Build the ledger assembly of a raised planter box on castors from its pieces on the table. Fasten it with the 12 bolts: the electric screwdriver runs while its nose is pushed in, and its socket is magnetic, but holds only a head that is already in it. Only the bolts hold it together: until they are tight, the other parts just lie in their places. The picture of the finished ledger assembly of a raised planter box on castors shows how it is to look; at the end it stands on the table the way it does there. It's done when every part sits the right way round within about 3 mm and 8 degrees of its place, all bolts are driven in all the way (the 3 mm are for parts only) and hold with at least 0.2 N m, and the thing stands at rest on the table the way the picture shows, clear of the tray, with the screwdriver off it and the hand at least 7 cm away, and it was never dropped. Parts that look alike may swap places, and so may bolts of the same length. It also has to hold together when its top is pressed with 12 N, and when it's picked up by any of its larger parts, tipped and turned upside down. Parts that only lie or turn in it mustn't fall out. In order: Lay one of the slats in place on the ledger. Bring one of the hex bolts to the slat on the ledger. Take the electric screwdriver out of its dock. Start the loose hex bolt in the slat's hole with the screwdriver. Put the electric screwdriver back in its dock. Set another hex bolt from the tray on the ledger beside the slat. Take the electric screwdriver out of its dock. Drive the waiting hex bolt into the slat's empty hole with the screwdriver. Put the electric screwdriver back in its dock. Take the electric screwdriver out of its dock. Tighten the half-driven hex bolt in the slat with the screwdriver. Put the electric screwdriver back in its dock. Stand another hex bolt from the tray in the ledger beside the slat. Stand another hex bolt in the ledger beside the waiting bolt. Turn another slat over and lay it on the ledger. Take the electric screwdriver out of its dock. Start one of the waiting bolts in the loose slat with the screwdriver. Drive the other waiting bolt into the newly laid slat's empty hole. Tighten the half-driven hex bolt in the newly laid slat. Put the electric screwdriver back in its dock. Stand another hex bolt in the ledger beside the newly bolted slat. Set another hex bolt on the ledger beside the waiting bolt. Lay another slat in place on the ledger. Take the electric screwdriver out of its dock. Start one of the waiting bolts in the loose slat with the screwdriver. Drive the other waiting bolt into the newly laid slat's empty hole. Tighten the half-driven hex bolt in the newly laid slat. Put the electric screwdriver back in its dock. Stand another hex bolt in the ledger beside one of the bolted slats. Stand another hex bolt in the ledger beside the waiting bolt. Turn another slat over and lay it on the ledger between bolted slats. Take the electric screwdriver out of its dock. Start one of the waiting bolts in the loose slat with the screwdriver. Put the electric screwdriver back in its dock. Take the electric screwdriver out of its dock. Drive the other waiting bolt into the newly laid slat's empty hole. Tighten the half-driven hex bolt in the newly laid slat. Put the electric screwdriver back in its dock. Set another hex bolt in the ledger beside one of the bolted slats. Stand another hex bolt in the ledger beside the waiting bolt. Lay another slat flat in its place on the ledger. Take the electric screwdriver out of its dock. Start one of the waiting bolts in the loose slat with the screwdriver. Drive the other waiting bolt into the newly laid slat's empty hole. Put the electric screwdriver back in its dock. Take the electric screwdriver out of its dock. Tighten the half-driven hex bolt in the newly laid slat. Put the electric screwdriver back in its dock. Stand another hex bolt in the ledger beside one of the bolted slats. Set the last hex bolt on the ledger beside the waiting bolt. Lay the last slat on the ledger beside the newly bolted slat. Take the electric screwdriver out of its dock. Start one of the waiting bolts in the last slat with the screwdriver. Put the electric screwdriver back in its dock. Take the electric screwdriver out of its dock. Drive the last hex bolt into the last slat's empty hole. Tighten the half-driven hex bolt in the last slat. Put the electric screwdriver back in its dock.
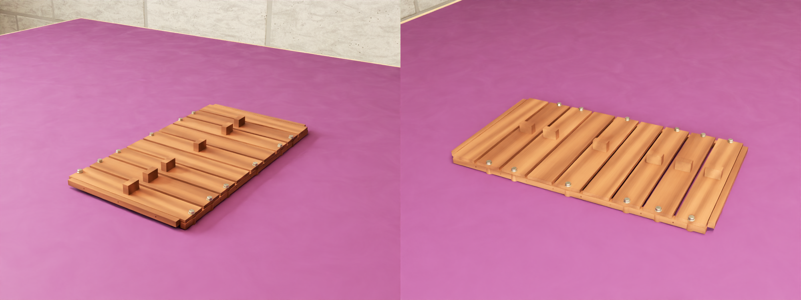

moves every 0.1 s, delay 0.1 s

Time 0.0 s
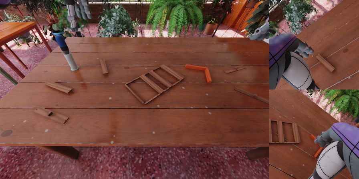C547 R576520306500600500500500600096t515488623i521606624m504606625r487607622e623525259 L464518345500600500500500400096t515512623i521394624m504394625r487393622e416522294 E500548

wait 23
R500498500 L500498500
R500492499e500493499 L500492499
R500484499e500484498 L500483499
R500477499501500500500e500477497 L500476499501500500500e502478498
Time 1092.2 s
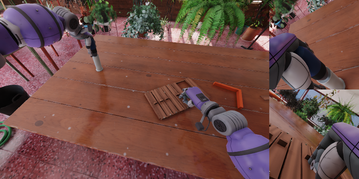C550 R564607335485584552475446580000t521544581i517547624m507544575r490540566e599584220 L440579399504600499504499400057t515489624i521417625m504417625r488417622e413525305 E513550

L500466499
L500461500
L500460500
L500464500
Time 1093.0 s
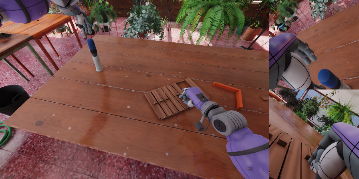C550 R564608335485584552475445580000t521544581i517547624m507544575r490540566e599584220 L440554399504600500504499400058t515489624i521417625m504417625r488416622e413515305 E513550

hold
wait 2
L501500500500500501500
L504500501501500503500
L505499501501500503500
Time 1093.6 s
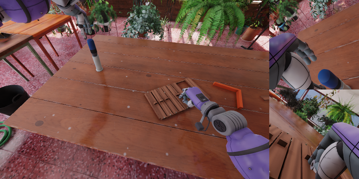C550 R564608335485584552475446580000t521544581i517547624m507544575r490540566e599584220 L440554399503600500505500400058t515489624i521417625m504417625r488416622e414515305 E513550

L503499501501500502500
hold
hold
hold
hold
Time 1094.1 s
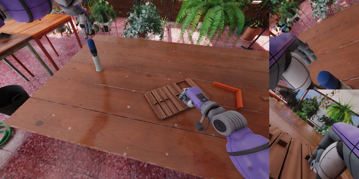C550 R564608335485584552475446580000t521544581i517547624m507544575r490540566e599584220 L441554399500600501504501400058t515489624i521417625m504417625r488416622e415514305 E513550

hold
L500504499
L501514499499500500500
L501524499t500499500i500501500m500501500r500501500
L501529500499500499500
L500529500t500498500m500500501r500502500
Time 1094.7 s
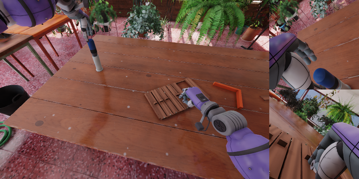C550 R564608335485584552475446580000t521544581i517547624m507544575r490540566e599584220 L442560399500600500504500400057t515489624i521417625m504417625r488417622e414517305 E513550

L500530499t500493500i500503500m500501500
L500528499t501488499i500506500m500503500r500502500
L500525500t501484498i500509499m500505499
L500518500t500504500i500499500m500501500e500504500
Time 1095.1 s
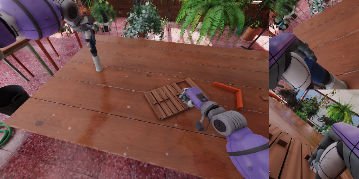C550 R564608335485584552475446580000t521544581i517547624m507544575r490540566e599584220 L442572399501600499504499400048t515483624i521421625m504418625r488418622e414522305 E513550

L500509500
L500502500t499512501
Lt500505500
Lt500501500
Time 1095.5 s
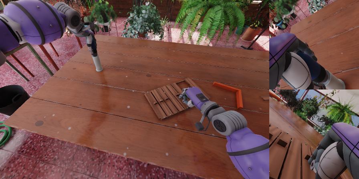C550 R564608335485584552475446580000t521544581i517547624m507544575r490540566e599584220 L442577399501600499504499400051t515486624i521420625m504420625r488419622e414523305 E513550

hold
L500502500
L500504501
L500505501
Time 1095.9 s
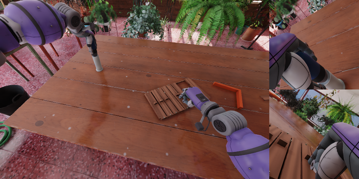C550 R564608335485584552475446580000t521544581i517547624m507544575r490540566e599584220 L442577399501600499504499400052t515487624i521420625m504420625r488419622e414523305 E513550

L500505501
L500505501
L500505501
L500505500
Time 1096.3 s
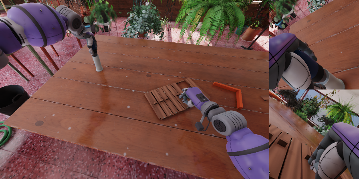C550 R564608335485584552475446580000t521544581i517547624m507544575r490540566e599584220 L442580399501600499504499400052t515487624i521420625m504420625r488419622e414524306 E513550

L500505499
L500505500
L500505500
L500500500
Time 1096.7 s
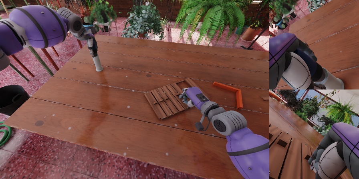C550 R564608335485584552475445580000t521544581i517547624m507544574r490540566e599584220 L442581400501600500504500400052t515487624i521420625m504420625r488419622e414525306 E513550

hold
hold
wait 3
Lt500497500i500502500m500502500r500502500
Lm500501500r500505500
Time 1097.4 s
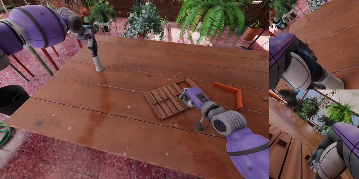C550 R564608335485584552475446580000t521544581i517547624m507544574r490540566e599584220 L442581399501600499504499400052t515487624i521420625m504420625r488419622e414525306 E513550

L500500499500500501500t500488499i500506499m500503499r500506500
Lt501479497i500512499m500506499r500505500
Lt502470492i499517497m500510498r500504500
Lt503473491i499516496m500510498r500504500
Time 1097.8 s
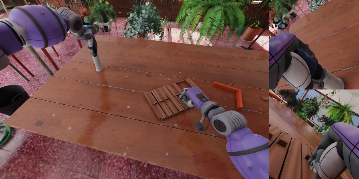C550 R564608335485584552475446580000t521544581i517547624m507544575r490540566e599584220 L442581399500600499504499400034t515475624i521429625m504425624r488426622e414525306 E513550

Li500514497m500509499r500505500
Lt501483496i500510498m500503500r500505500
hold
Lt502478493i499512497m500504499
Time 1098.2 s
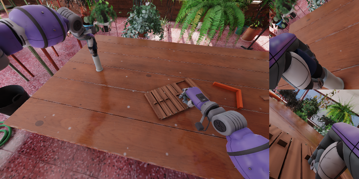C550 R564608335485584552475446580000t521544581i517547624m507544575r490540566e599584220 L442581399500600499504499400029t515474624i521430625m504431624r488431622e414525306 E513550

Lt502475492i499513497
Lt503472490i499515496m500505499
Lt503469489i499518495m500508498r499501500
Lr499503500
Li500518495
Lm501507498
L499501501
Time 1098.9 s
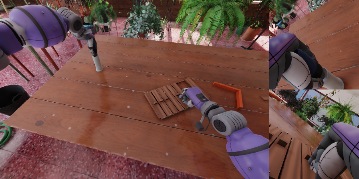C550 R564608335485584552475446580000t521544581i517547624m507544575r490540566e599584220 L442581399500600499504499400028t515474624i521431625m503432624r487435622e414525306 E513550

hold
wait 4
L500498501
L500493502
L500488502
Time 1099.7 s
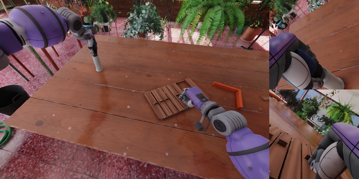C550 R564608335485584552475446580000t521544581i517547624m507544575r490540566e599584220 L442581399500600499504499400028t515474624i522431625m504432624r487435622e414525306 E513550

L500484501
L500486500
hold
hold
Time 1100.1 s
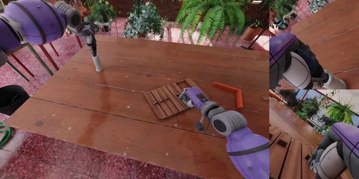C550 R564608335485584552475446580000t521544581i517547624m507544575r490540566e599584220 L442576399500600499504499400028t515474624i522431625m504431625r487435622e414523306 E513550

hold
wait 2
L500493500
L500483500t504469489
L500472499501500499500
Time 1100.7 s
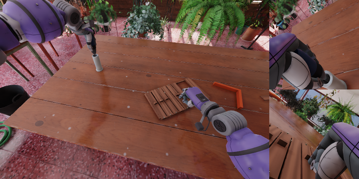C550 R564608335485584552475446580000t521544581i517547624m507544575r490540566e599584220 L442575399500600499504499400028t515474624i522431625m504431625r487435622e414523305 E513550

L500468498
L499464498m500508497
L500464499e503483500
Re500500500 L500466500
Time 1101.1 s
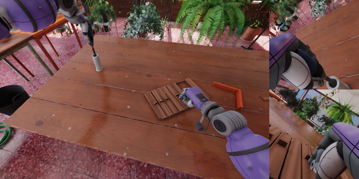C550 R564608335485584552475446580000t521544581i517547624m507544575r490540566e599584220 L442561399501600500505500400028t516474624i522431625m504431625r487435622e413519305 E513550

L501471501e505487501
Re501505500 L500484499
L501487501m501508497e502492500
Re500504500
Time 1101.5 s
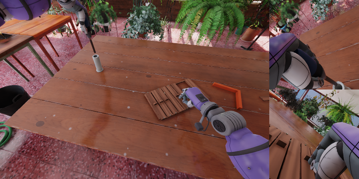C550 R563609335484584552475446580000t521544581i517547624m507544575r490540566e599583220 L442551399501600500504500400027t516473624i522431625m503432624r487435622e415514305 E513550

Lt502470488
hold
hold
L501498499
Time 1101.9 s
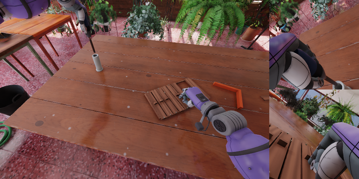C550 R564608335485584552475446580000t521544581i517547624m507544574r490540566e599584220 L442550399501600500504500400027t516473624i522431625m504431624r487435622e415514305 E513550

L505496497500502500500e499495499
Re500500500 L512494493500504500500
L525498487500509500500e496498497
L535505481500513501500t502470489
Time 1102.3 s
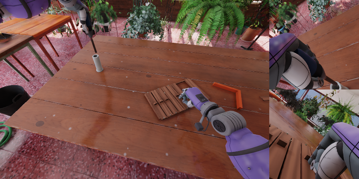C550 R564608335485584552475445580000t521544581i517547624m507544575r490540566e599584220 L444550398501600500502500400027t516473624i522431625m504431624r487435622e415514305 E513550

L542505480500515500500
L543510479499515500500
L543510479499515500500e502502502
L542511478500515500500
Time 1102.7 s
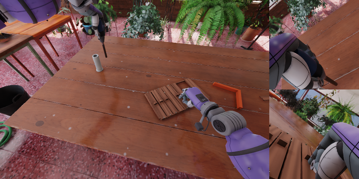C550 R564608335485584552475446580000t521544581i517547624m507544575r490540566e599584220 L461552390500600500481500402027t516473624i522431625m504431624r487435622e414515305 E513550

L541509478500515500500
L540509478499515500500
L541509479499515500500e509502506
L540509480500515500500
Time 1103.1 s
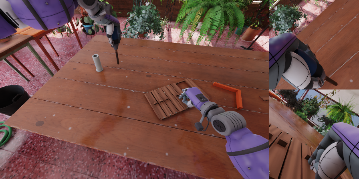C550 R564608335485584552475446580000t521544581i517547624m507544575r490540566e599584220 L479557380499600500460500409027t516473624i522431625m504431624r487435622e416517306 E513550

L540508479500515500500
L540507479500516499500
L540510479499515500500e516503508
Re499496500 L540510480499515500500
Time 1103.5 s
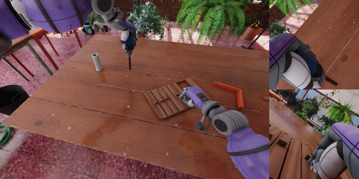C550 R563607335485584552475446580000t521544581i517547624m507544575r490540566e599584220 L498560370499600500438499422027t516473624i522431625m504431624r487435622e421517309 E513550

L541508480500515500500m501509497
L541508480500515500500
L541511480500515500500
L543508479500515500500
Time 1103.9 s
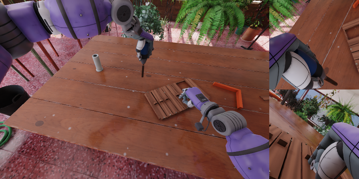C550 R564608335485584552475446580000t521544581i517547624m507544575r490540566e599584220 L516566362498600499422498438027t516473624i522431625m504431625r487435622e430519313 E513550

L541509479500515500500
L540510480500515500500
L539510481500514500500
L537508482500513500500e529504504
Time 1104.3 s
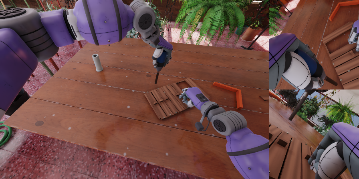C550 R564608335485584552475446580000t521544581i517547624m507544575r490540566e598584220 L534571353498600500410498457027t516473624i522431625m504431625r487435622e442522316 E513550

L529505485500510499500
L520503489500508499500
L510500494
hold
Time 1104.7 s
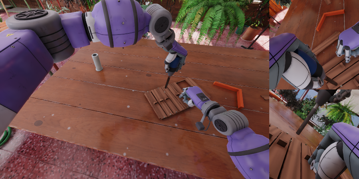C550 R563606335485584552475445580000t521544581i517547624m507544575r490540566e599584220 L545572347498600500405498470027t516473624i522431625m504431625r487435622e452523317 E513550

hold
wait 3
L499500500
L499502498t503470489
L499503497
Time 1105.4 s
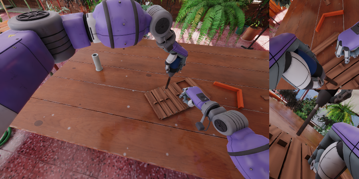C550 R563607335485584552475446580000t521544581i517547624m507544575r490540566e599584220 L545572347498600500405499470027t516473624i522431625m504431625r487435622e452524317 E513550

L498504498
L498504498
L498504498i498518495
L499504498
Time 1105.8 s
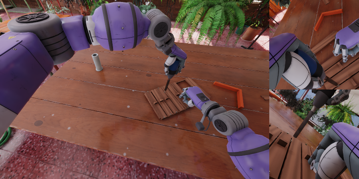C550 R563607335485584552475446580000t521544581i517547624m507544575r490540566e599584220 L544574346499600500405499470027t516473624i522431625m504431625r487435622e451525317 E513550

L499504498
L499504499
L499504499
L499504499
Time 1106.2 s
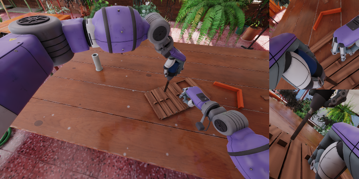C550 R563607335485584552475446580000t521544581i517547624m507544575r490540566e599584220 L544576345499600500405499470027t516473624i521430625m504431625r487435622e451526317 E513550

L500504499
L500499500
hold
hold
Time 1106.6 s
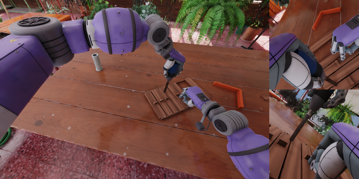C550 R563607335485584552475446580000t521544581i517547624m507544575r490540566e599584220 L544577345499600500405499470027t516473624i521431625m504431625r487435622e450526317 E513550

hold
Lt502471489
hold
hold
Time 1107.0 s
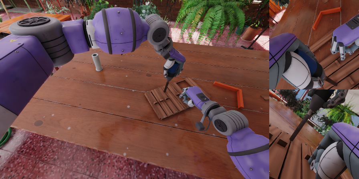C550 R563607335485584552475446580000t521544581i517547624m507544575r490540566e599584220 L544577345498600500405499470027t516473624i521431625m504431625r487435622e450526317 E513550

hold
L500501500
L500503500
L500505500
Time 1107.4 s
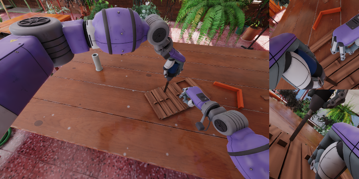C550 R563607335485584552475446580000t521544581i517547624m507544575r490540566e599584220 L544577345499600500405499470027t516473624i521431625m504432624r487435622e450526317 E513550

L500507500
hold
Lt501471489
hold
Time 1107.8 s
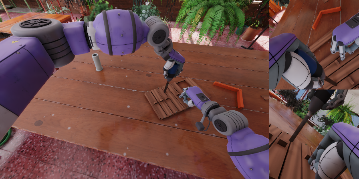C550 R563607335485584552475446580000t521544581i517547624m507544574r490540566e599584220 L544578345499600500405499470027t516473624i521431625m504432624r487435622e451527317 E513550

L499503500
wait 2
L500501499
L500497500
L500495500
L500494500m501509496
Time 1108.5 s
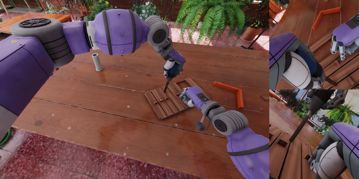C550 R563607335485584552475446580000t521544581i517547624m507544574r490540566e599584220 L544578345499600500405499470027t516473624i521431625m504432624r487435622e450527317 E513550

L500492501
L501490503500500501500
L503489503
L504488503
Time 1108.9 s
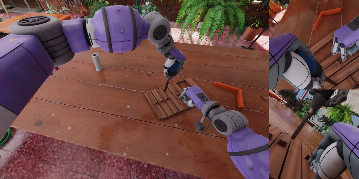C550 R563607335485584552475446580000t521544581i517547624m507544575r490540566e599584220 L544575346498600500405498470027t516473624i521431625m504431624r487435622e451526317 E513550

L503491502
hold
hold
hold
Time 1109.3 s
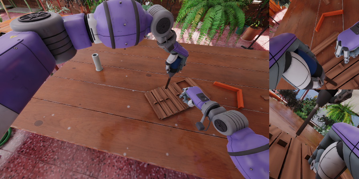C550 R563607335485584552475446580000t521544581i517547624m507544575r490540566e599584220 L545572347498600500405498470027t515473624i521431625m504431624r487435622e453524317 E513550

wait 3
L497497500
L491494502
L483493505499500500500
L473497507
